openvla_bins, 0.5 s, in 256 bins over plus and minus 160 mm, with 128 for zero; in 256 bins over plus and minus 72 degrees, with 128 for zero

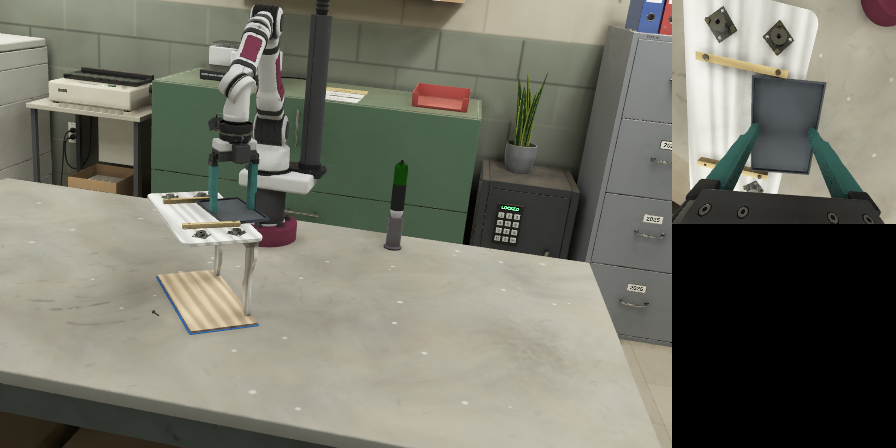R -213 -38 1507, -9 94 32, 85 -10 52, 71. Camera 669, 9 -94 -32

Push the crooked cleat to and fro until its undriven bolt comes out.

128 128 129 128 128 128 193
